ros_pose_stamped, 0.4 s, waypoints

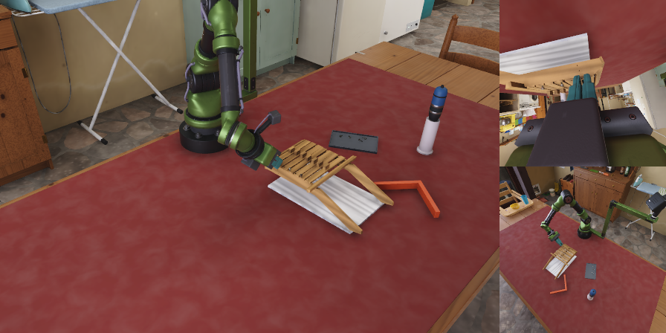R 331 -37 98, -5 71 -70, -100 -4 2, 6. Camera 985 -755 771, -59 56 -58, 69 73 1
pose: {position: {x: 0.3310, y: -0.0365, z: 0.0984}, orientation: {x: -0.664, y: 0.641, z: 0.286, w: 0.257}}
gripper: {position: 0.0061}

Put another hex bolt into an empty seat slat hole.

pose: {position: {x: 0.3330, y: -0.0373, z: 0.0966}, orientation: {x: -0.664, y: 0.642, z: 0.285, w: 0.257}}
gripper: {position: 0.0000}
